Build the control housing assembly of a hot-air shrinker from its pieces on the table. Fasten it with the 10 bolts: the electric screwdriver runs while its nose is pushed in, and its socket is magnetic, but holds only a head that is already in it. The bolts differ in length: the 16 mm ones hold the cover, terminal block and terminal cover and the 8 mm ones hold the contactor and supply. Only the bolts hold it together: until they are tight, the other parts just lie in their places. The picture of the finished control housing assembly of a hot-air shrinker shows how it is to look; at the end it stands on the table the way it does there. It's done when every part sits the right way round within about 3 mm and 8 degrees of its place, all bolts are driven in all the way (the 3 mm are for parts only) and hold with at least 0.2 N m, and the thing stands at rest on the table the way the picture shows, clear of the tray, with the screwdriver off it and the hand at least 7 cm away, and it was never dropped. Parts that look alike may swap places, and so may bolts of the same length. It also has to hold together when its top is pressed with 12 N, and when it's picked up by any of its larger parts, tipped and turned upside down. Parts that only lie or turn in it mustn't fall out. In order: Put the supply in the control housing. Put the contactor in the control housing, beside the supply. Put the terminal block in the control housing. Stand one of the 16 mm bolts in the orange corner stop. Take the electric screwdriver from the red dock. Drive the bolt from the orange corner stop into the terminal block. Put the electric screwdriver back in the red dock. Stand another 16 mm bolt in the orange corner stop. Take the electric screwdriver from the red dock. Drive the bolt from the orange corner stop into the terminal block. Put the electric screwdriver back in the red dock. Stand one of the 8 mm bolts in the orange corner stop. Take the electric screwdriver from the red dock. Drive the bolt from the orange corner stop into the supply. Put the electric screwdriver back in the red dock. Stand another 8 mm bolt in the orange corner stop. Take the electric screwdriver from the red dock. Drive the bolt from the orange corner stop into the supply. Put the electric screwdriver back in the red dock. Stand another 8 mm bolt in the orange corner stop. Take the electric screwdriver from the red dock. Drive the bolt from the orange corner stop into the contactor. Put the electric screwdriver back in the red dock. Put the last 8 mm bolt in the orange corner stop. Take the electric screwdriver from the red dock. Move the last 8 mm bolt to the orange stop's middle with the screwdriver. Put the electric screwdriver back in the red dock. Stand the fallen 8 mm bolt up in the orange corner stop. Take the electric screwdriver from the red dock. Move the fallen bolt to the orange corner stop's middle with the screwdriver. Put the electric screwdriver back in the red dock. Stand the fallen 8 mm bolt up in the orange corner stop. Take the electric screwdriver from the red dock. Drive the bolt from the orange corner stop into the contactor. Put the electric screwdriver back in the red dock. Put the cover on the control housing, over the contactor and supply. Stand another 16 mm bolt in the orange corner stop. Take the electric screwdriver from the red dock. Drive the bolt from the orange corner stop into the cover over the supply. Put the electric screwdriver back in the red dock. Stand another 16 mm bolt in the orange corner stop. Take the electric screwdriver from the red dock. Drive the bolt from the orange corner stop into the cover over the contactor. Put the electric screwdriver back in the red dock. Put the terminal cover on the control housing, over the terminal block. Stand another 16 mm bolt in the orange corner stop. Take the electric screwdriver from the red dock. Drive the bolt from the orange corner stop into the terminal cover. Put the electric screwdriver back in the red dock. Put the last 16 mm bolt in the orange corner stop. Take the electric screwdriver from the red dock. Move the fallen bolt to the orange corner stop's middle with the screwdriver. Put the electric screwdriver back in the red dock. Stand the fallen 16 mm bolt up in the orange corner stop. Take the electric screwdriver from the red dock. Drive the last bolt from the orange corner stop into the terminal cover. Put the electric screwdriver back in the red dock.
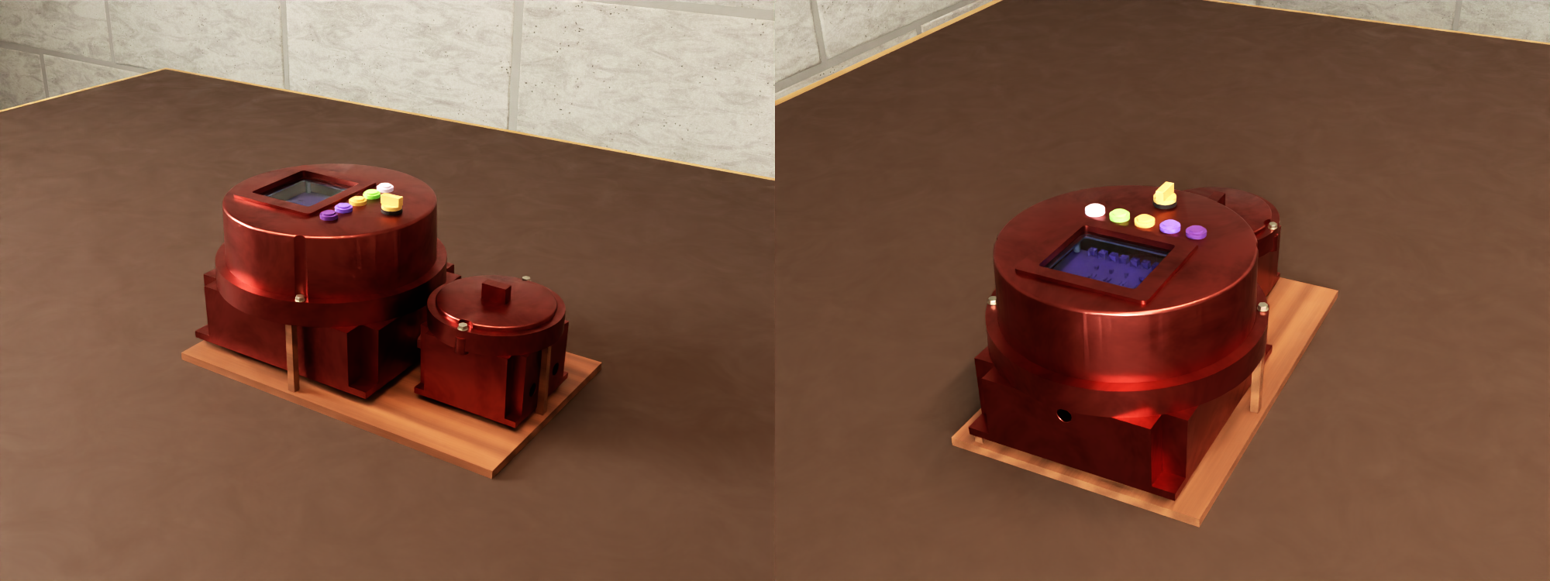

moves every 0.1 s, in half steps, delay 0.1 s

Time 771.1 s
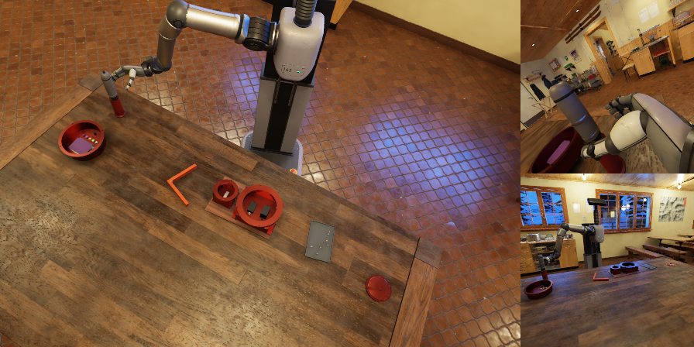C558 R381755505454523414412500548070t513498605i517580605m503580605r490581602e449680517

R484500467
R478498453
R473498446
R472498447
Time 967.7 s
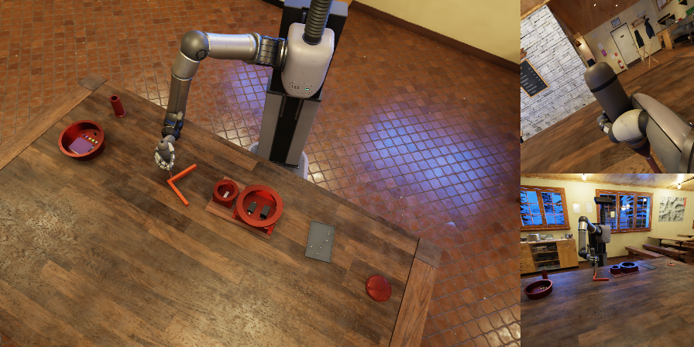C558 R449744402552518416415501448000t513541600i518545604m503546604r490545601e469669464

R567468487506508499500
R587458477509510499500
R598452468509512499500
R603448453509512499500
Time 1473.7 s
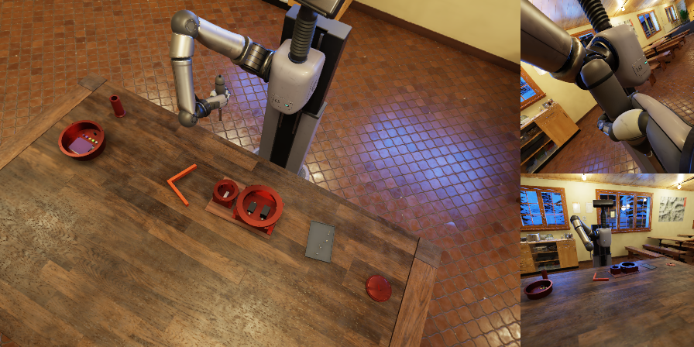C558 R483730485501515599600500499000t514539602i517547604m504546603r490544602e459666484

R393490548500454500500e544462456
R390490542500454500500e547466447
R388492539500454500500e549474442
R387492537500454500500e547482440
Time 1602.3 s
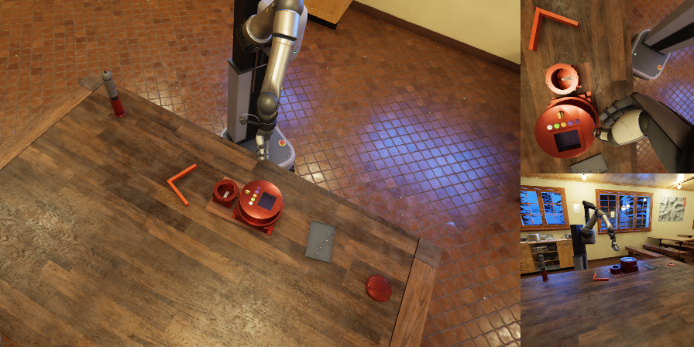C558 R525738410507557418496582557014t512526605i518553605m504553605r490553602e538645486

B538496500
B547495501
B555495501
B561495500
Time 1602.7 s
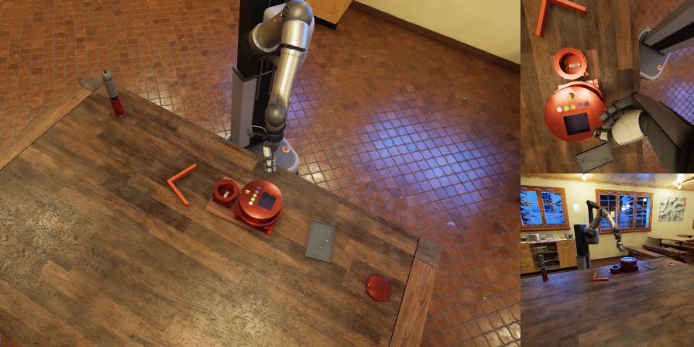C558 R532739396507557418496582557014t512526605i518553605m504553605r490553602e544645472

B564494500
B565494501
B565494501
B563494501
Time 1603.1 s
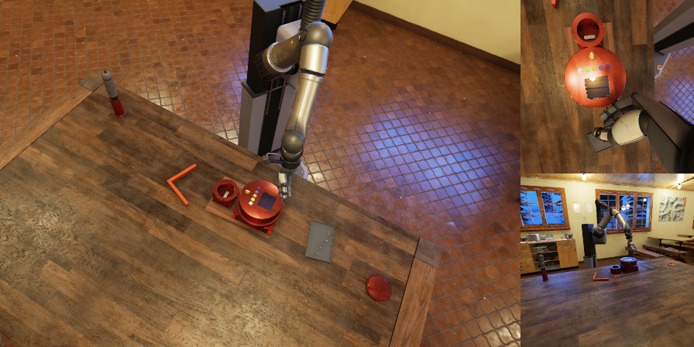C558 R545739371507558419496582557014t512526605i518553605m504553605r490553602e557645448

B558495500
B552495500
B544496501
B534497501
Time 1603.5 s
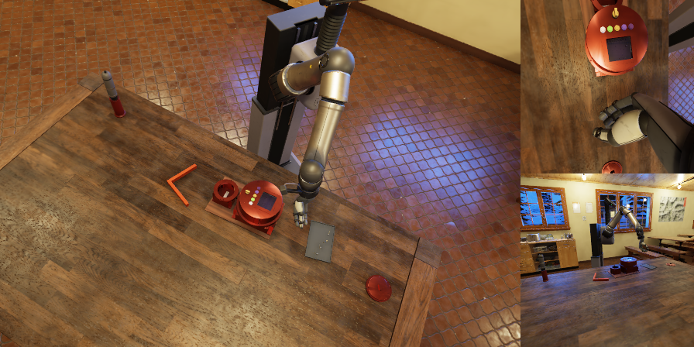C558 R557739347507558419496582558014t512526605i518553605m504553605r490553602e568645424

B523498500
R500496507498500501500 B512499500
hold
hold
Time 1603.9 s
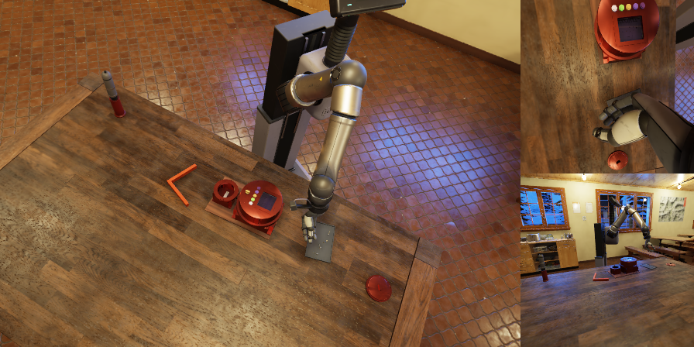C558 R562739338507558419495582557014t512526605i518553605m504553605r490553602e573645415

hold
hold
hold
hold
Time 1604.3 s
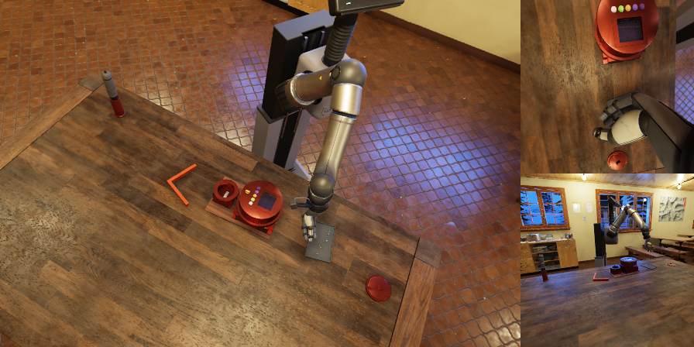C558 R561739338507557418495582557014t512526605i518553605m504553605r490553602e573645415

hold
hold
hold
hold
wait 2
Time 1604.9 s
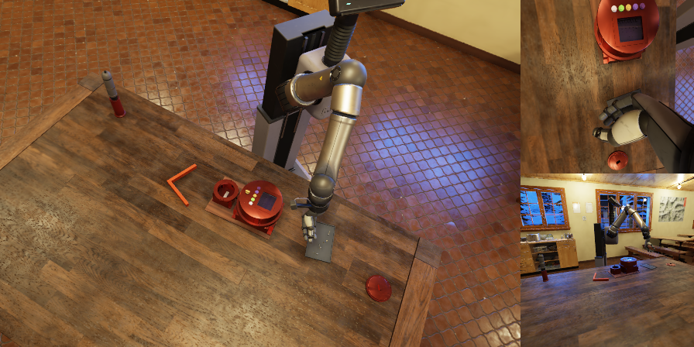C558 R561739338507557418495582557014t512526605i518553605m504553605r490553602e573645415

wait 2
Rt500495501i500506502m500497497r500499499
Rt500484501i499519502m501487486r500489492
Rt500472500i496529500m501485472r502479475
Rt501469498i496529497m501489465r502483464
Rt500477497i498519496m500498474r502492466
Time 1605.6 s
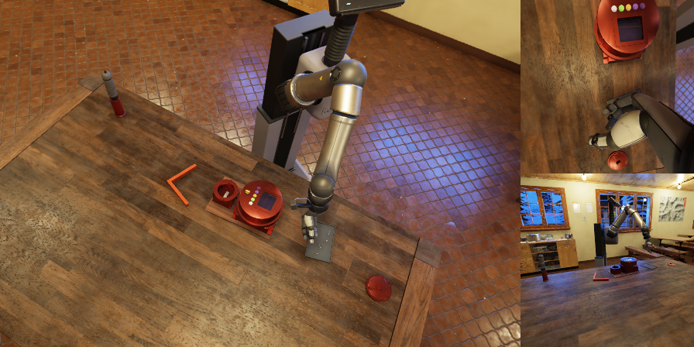C558 R561739338507557418495582557037t512507606i516576607m504538584r491536586e573645415

Ri498509497m501499487r500500480
Rm500499495r500500492
Rm500499497r500500496
Rt500499500r500501497
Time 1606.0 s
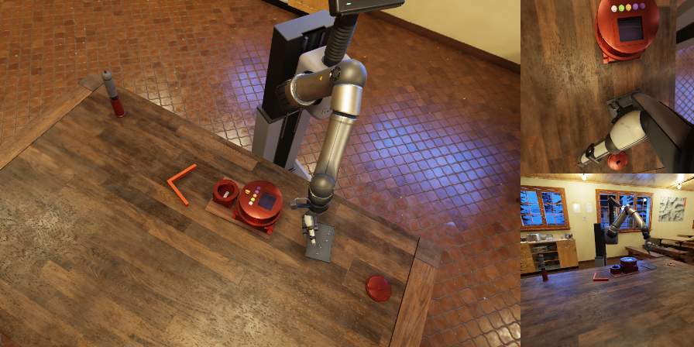C558 R561739338507557418495582557059t512490603i513587604m505536565r492533559e573645415

hold
hold
Rr500500499
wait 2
R502500503500502500500t500507501i500494501
R505502504503506498500t500510498i500488494
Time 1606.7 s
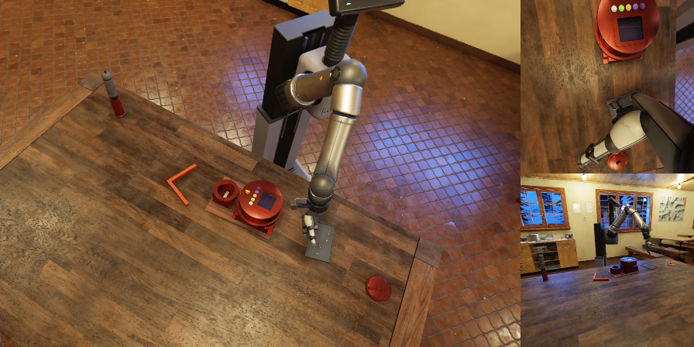C558 R561739338507557418495582557060t512490603i513588604m505536563r492534555e573645415

R508508505507510496500t500513493i500488491
R513514506511516491500t500513488i500491488
R517522508516522488500t500511489i500492490
R521526511519530486500t501512493i501490495
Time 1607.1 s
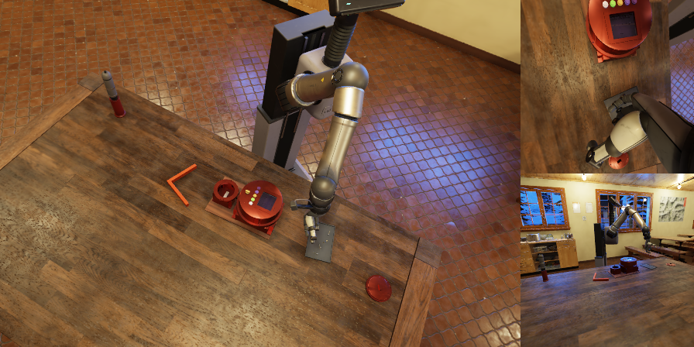C558 R563741339503561421502579561035t513506596i513572596m505536563r492534555e575646414

R522528510521532485500t501511496i501490497
R525532510521534485500i501491499
R525534510523534484500t501510499i501488499
R524532509523534484500i501495500
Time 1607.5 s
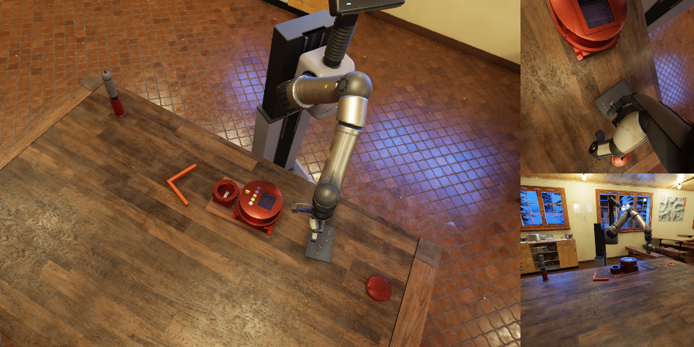C558 R566747340495571429523570568017t514518590i514560592m505536563r492534555e578651410

R522532510523534484500i501495500
R522530510523534484500t500504500
R522532512523534484500t500497499i501495498m500500499
R523532511523534484500t501505497i502488495m501500497r500500498
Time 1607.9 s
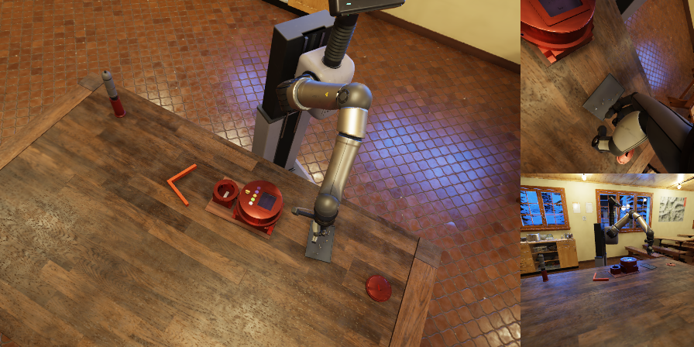C558 R570753342489581442544556570007t514525590i515554592m505536563r492534555e579656405

R522532510523534484500t502512494i503483491
R522532510523534484500t502515493i503485492m500500497r500500497
R521532511523534484500t499496503i498508505m500500502r500500502e482524471
R521532511521534485500t499496503m500500502
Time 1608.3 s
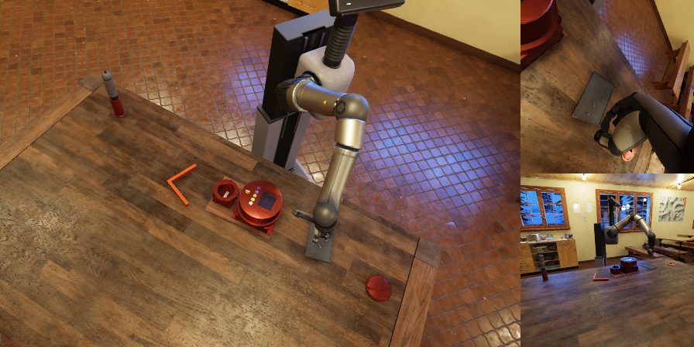C558 R574759344487588455562543566000t515532587i517541586m506536560r492534553e579661400

R520532509521534485500t499495503
R521532511523534484500t500498501m500500501
R521532511522534482500t500499501
R521534511522534482500
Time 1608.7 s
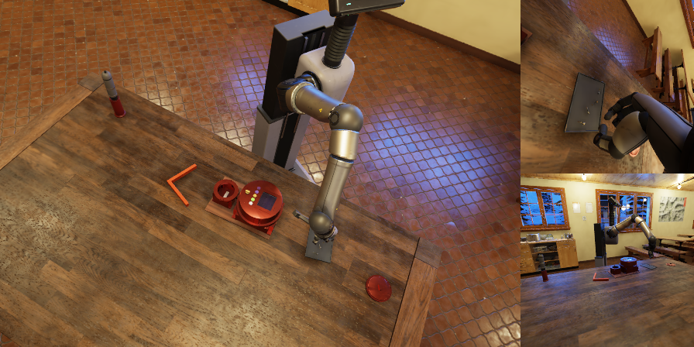C558 R578766346488596473580525554004t515527590i515551592m506536562r492534556e575666395

R521534511523534484500
R521534511523534484500
R520532509521534485500
R519532507521534485500
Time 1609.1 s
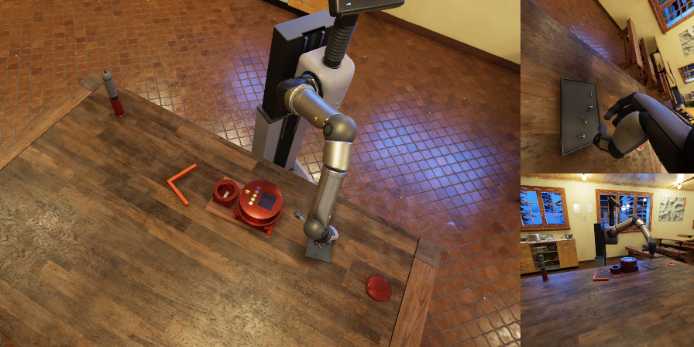C558 R581773348495599488592509538004t515527591i515551592m506536562r492534556e572672391

R516532507519530486500
R513536506514524489500
R509538506509516492500
R505538504
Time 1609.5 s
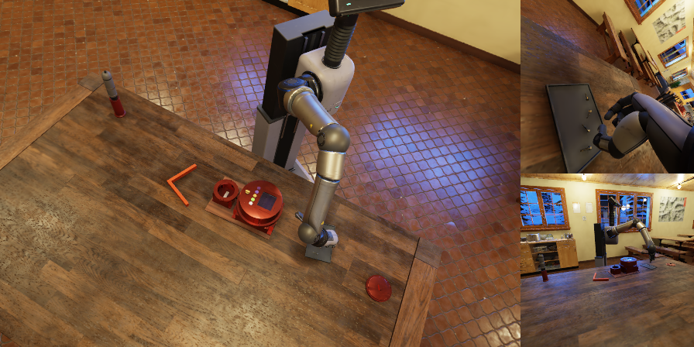C558 R584778349501600499597499523004t515527591i515551592m506536562r492534556e569678387

R502532503502504499500
hold
hold
R501500502
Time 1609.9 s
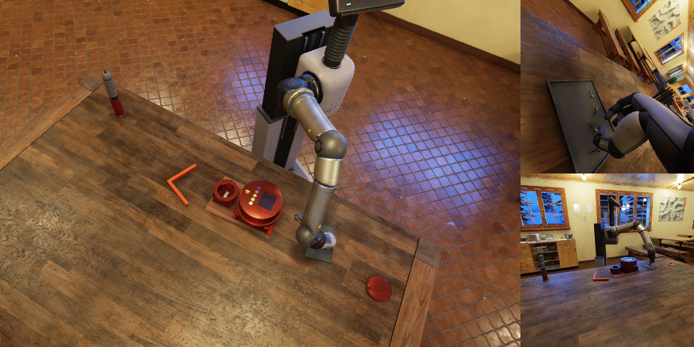C558 R585784349503600501598497518004t515527591i515551592m506536562r492534556e569682385

hold
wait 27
R500498500
R500502493499504498500
R500504488500506500500
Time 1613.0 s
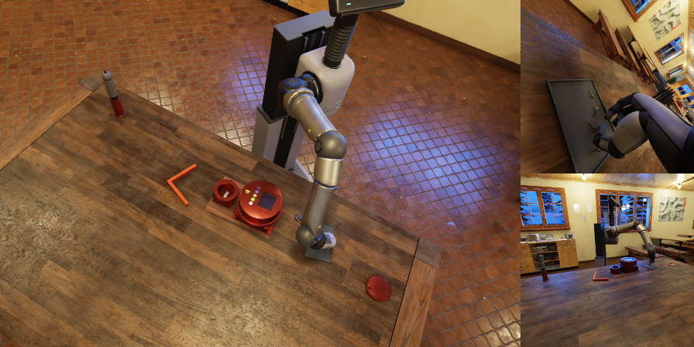C558 R585785349503600501598497518004t515527591i515551592m506536562r492534556e569683385

R499502491
R500500496500502500500
hold
hold
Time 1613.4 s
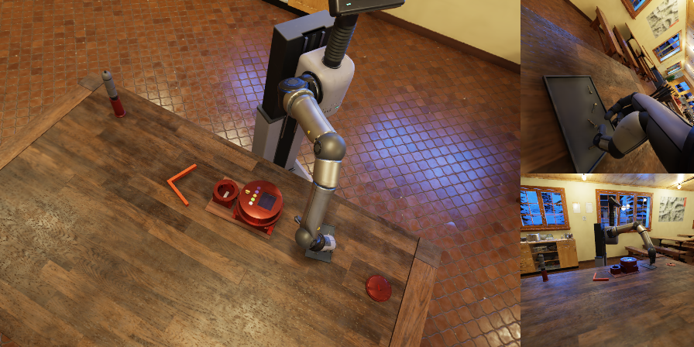C558 R585785347503600501599497516004t515527591i515551592m506536562r492534556e568684385

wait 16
R500500504
R500504504
R500508507
R500512507
R500512507
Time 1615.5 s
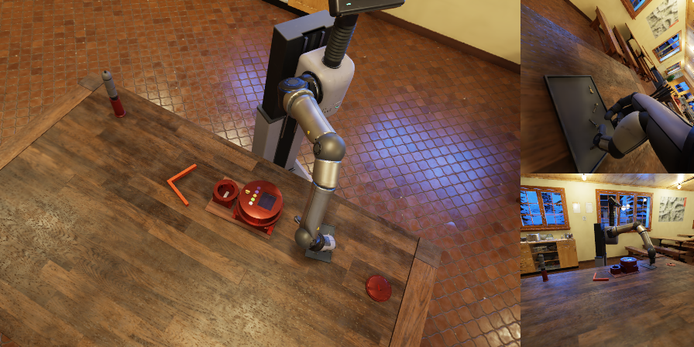C558 R585786348503600501599497516004t515527591i515551592m506536562r492534556e568685385

R500510507
R501510506
R500510504
R500510504
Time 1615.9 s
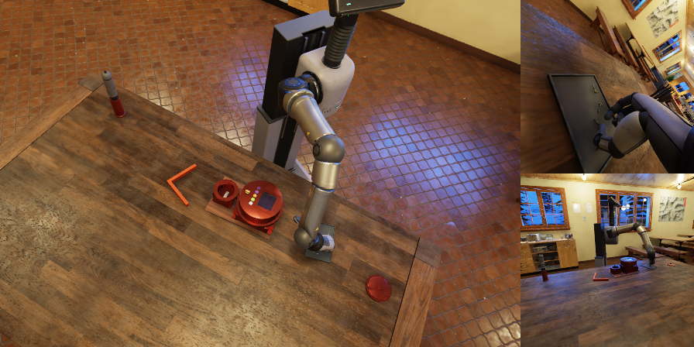C558 R584788349503600501599497516004t515527591i515551592m506536562r492534556e568686384

R499508503
R501506502
R501506502
Re493504497
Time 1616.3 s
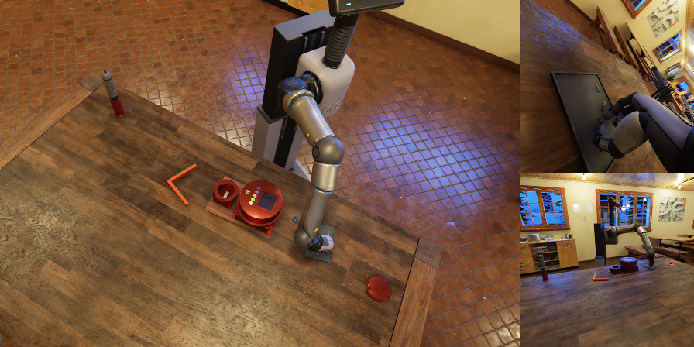C558 R584790349503600501599497516004t515527591i515551592m506536562r492534556e568687384

R499504503
R498504501
R501498502
Ri500501500
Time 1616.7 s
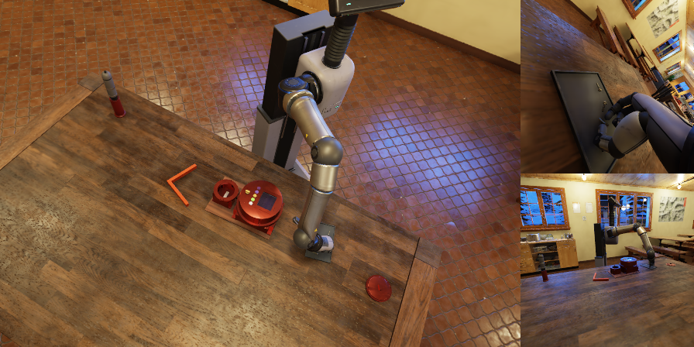C558 R584791349504600501599496516004t515527590i515551592m506536562r492534556e567688384

R501498502
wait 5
R499498503t500501500i500499500
Rt500503499i500497499m500500499r500500498
R499500503t501504498i501496498m500500497
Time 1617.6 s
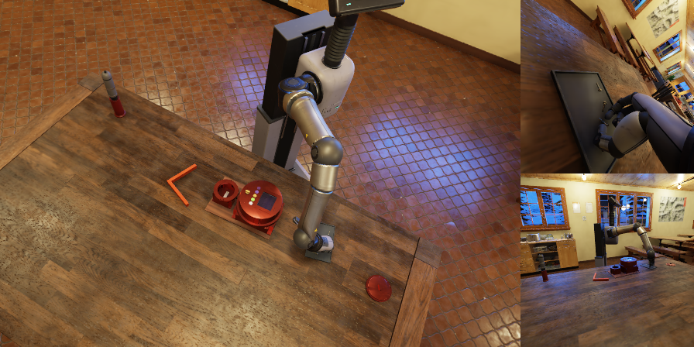C558 R584791349503600501599497516004t515527591i515552592m506536562r492534556e567688384

Rt501505498i501496498r500500497
R501500502m500500497
R501500502t500502499i500498499m500500497r500500498
Rt500501500i500499500r500500498
R501500502t500501500i500498500m500500497r500500498
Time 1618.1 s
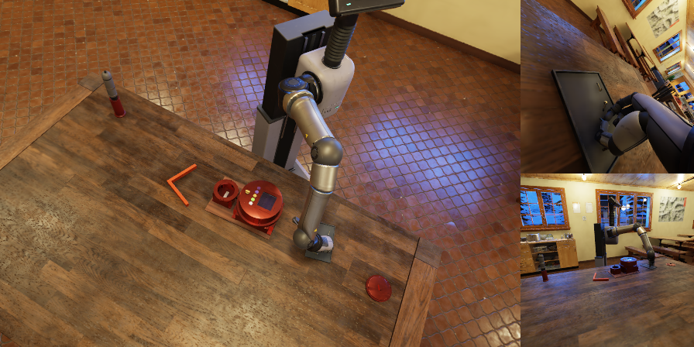C558 R584791349503600501599497516000t515532588i516548590m506536558r492534553e567688384

R501500502r500500498
R501502502t499498502i499502502m500500502r500500502
Ri499502502m500500507r500500505
hold
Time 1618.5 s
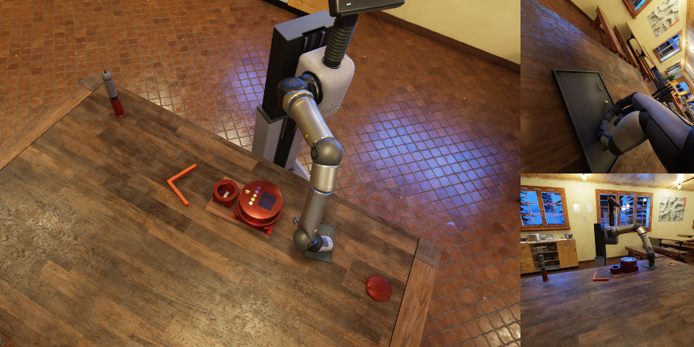C558 R584792349503600501599496516000t515533589i516546590m506536556r492534551e567688384

Rt500499501i500501501
R499500503t500502500i500498500m500501500r500500499
Rt500503499i500497499m500500497r500500497
hold
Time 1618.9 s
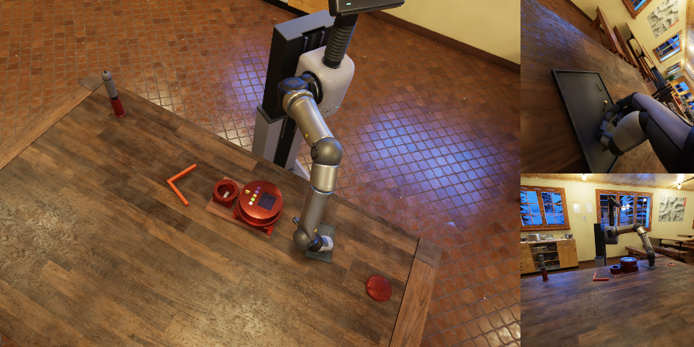C558 R584791349504600501599496516000t515533589i516547590m506536562r492534555e567688384

Rm500500497r500500498
R501500502i500498500m500500497r500500498
Rr500500498
Rm500500497r500500498
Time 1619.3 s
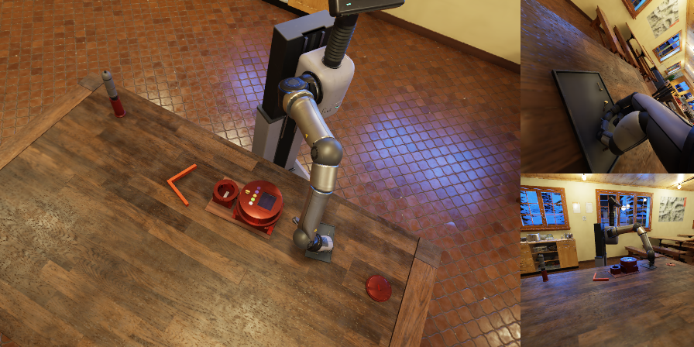C558 R584791349503600501599496516000t515534589i516545590m506537558r492534552e567688384

Rr500501498
hold
Rm500501499
hold
Rt500502500
hold
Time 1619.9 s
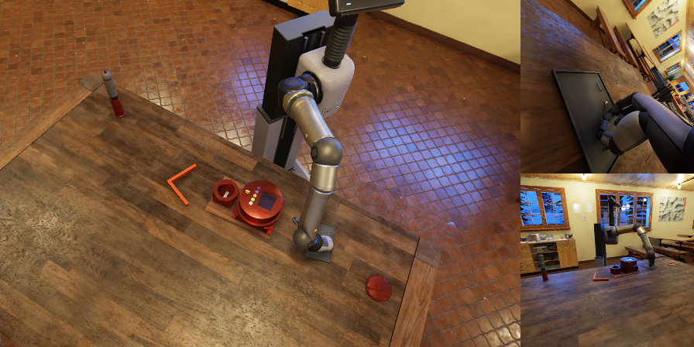C558 R584791349503600501599496516000t515534589i516545591m506537555r492535549e567688384

hold
hold
Re557524516
hold
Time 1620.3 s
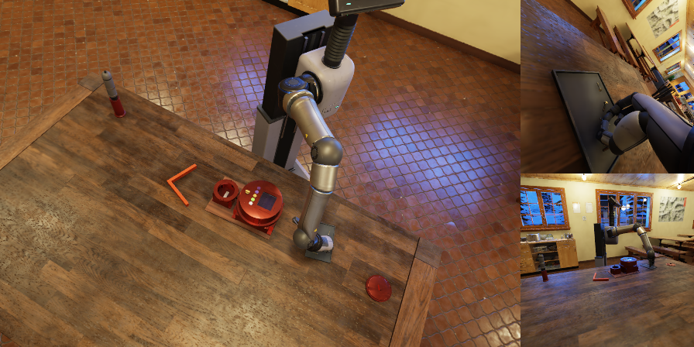C558 R584791349504600501599496516000t515534589i516545591m506537555r492535549e567688384

Ri500497499
hold
hold
hold
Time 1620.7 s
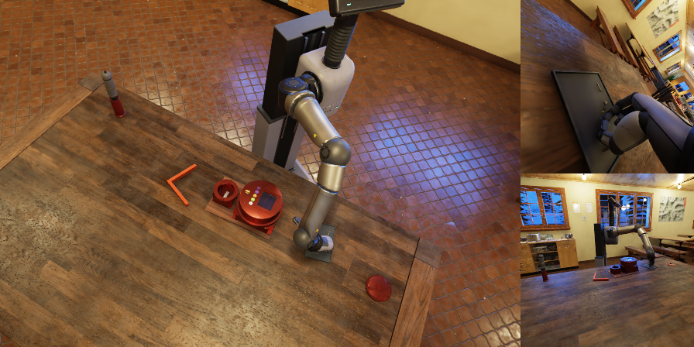C558 R584791349504600501599496516000t515534589i516545591m506537555r492535549e574691386

hold
hold
hold
hold
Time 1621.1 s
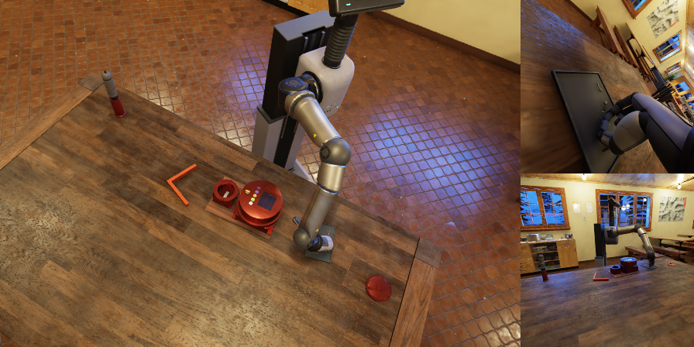C558 R584791349504600501599496516000t515534589i516545591m506537555r492535549e574691386

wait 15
Rt501502500
hold
hold
hold
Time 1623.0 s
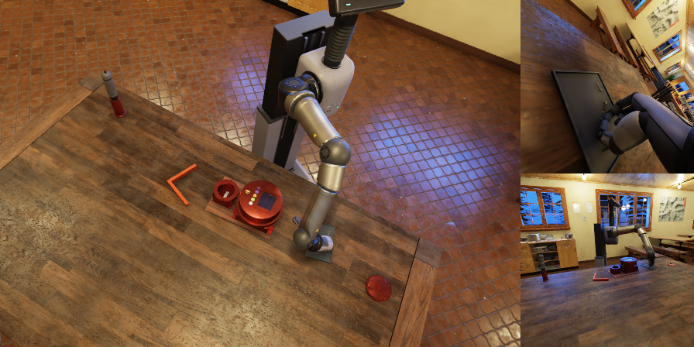C558 R584791349504600501599496516000t515534589i516545591m506537555r492535549e574691386

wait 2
R500500500
R500494500r500501499
R500486500i500498499
R500478500
R501464502
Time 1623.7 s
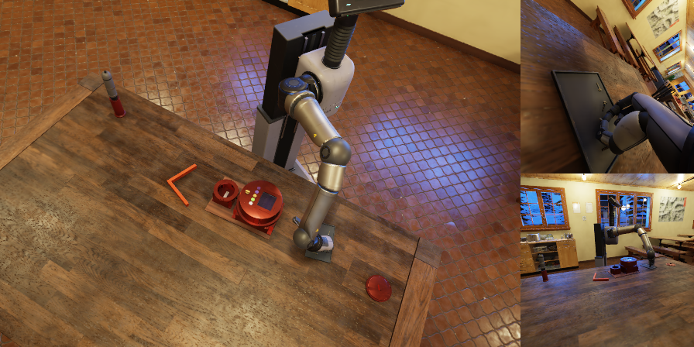C558 R584791349503600501599497516000t515534590i516545591m506537555r492536549e574690386

R502446503r500499501
R502426503m500500501
R501404502
R501388502
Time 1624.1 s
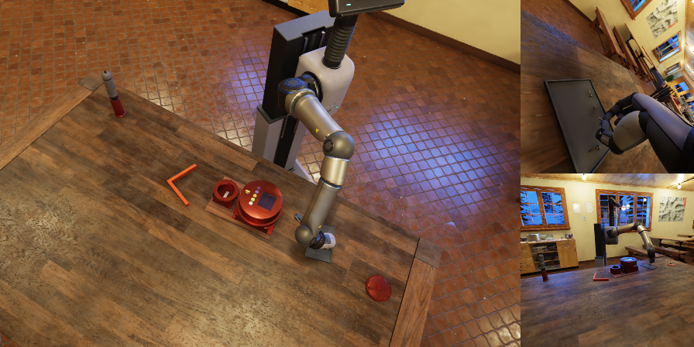C558 R584782349503600501599496516000t515534590i516545591m506537555r492535549e575683388

R503380501
R503378501
R501380502
R498384504
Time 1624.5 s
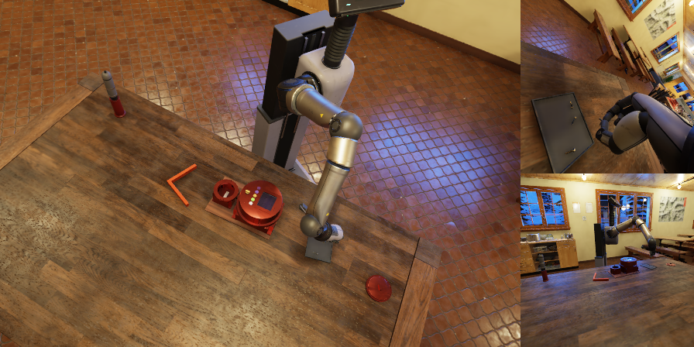C558 R585762349503600500599497516000t515534590i516545591m506537556r492535549e577670394

R499394503
R499408503
R501428502
R502450503r500500501
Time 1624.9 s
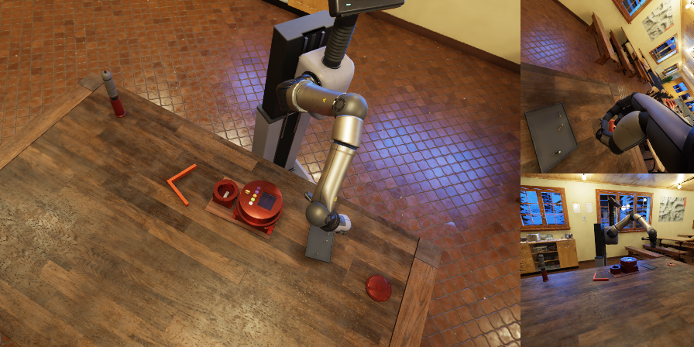C558 R584742349503600500599497516000t515534590i516545591m506537556r492535549e577660401

hold
R501488502
hold
R501498502t500502499
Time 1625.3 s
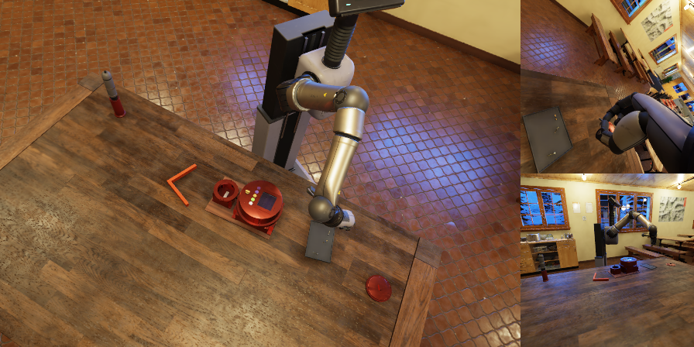C558 R584736349503600501599497516000t515534590i516545591m506537556r492535550e577657404

hold
hold
hold
B495500497
B486501491
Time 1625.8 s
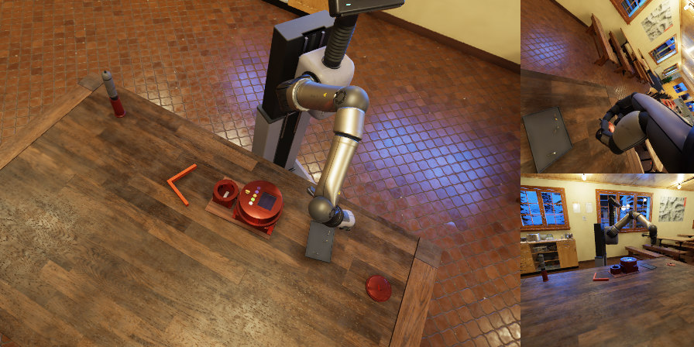C558 R584736349503600501599496516000t515534590i516545591m506537556r492535550e577657404

B474502483
B462503475
B453504469
B445506464
